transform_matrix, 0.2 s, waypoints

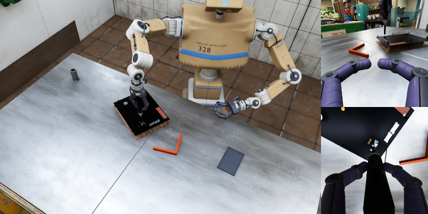R 483 -401 195, 3 2 -100, 41 91 3, 22, tips 0 -18 145, 0 21 146. L 413 6 110, 34 -94 -3, -94 -34 0, 9, tips 0 13 130, 0 -13 131. Base. Camera 1417 -209 1270, -66 -6 -75, -8 100 0
right matrix: -0.913 0.406 0.030 0.483 0.407 0.913 0.024 -0.401 -0.017 0.034 -0.999 0.195; gripper: 0.022; thumb: 0.000 -0.018 0.145; index: 0.000 0.021 0.146
left matrix: 0.012 -0.940 0.341 0.413 -0.032 -0.341 -0.939 0.006 0.999 0.000 -0.034 0.110; gripper: 0.009; thumb: 0.000 0.013 0.130; index: 0.000 -0.013 0.131
base: 0.000 0.000 0.000

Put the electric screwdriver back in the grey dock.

right matrix: -0.913 0.406 0.036 0.483 0.407 0.913 0.034 -0.401 -0.020 0.046 -0.999 0.196; gripper: 0.007; thumb: 0.000 0.009 0.131; index: 0.000 -0.020 0.123
left matrix: 0.011 -0.940 0.341 0.413 -0.032 -0.341 -0.939 0.006 0.999 0.000 -0.033 0.110; gripper: 0.010
